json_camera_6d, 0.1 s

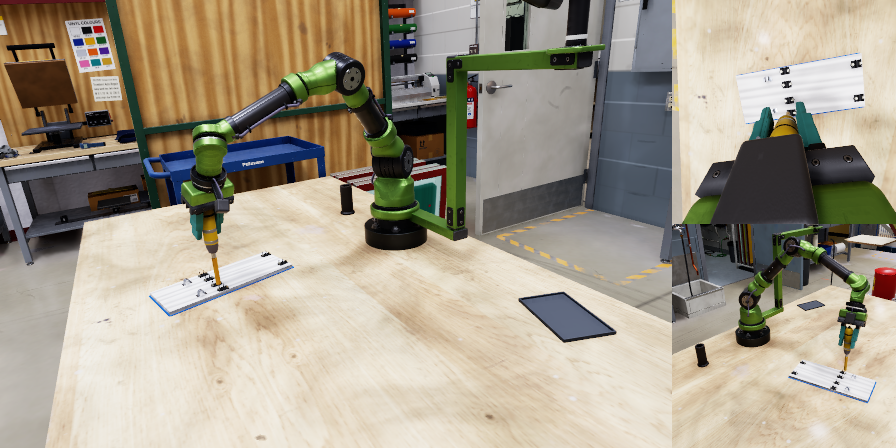R -282 11 1000, -20 76 62, 76 -28 59, 34. Camera 473, -8 -94 -33
{"arm": {"position": [-0.282, 0.011, 1.000], "rotation": [-0.619, -0.591, 0.517, 0.759, -0.279, 0.589], "gripper": 0.034}}

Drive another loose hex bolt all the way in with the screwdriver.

{"arm": {"position": [-0.287, 0.012, 0.991], "rotation": [-0.619, -0.592, 0.517, 0.759, -0.279, 0.589], "gripper": 0.000}}
